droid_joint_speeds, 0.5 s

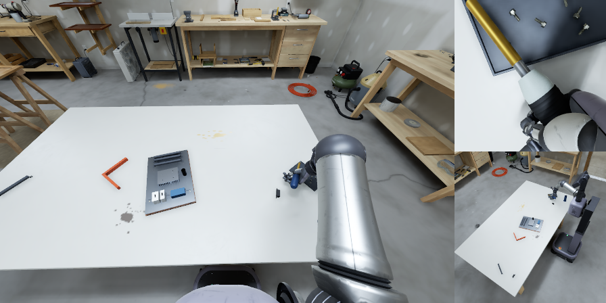R joints 104 13 -27 71 -117 62 -122, 526 -276 805, 39 81 -43, -37 -29 -88, 0, tips 14 55 98, 17 60 104, 4 31 101, -10 44 100. Torso joints 768. Base. Head 0 50. Camera 129 -2 1437, 65 0 -76, 0 -100 0

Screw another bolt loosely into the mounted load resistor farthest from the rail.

[-0.02, 0.00, 0.01, -0.01, 0.02, -0.04, 0.00, 1.00, 0.000, 0.000, 0.000, 0.000, 0.000, 0.000, -0.002, 0.003, 0.002, 0.000, 0.003, 0.002, 0.000, 0.000, 0.000, 0.000, 0.00, 0.00]
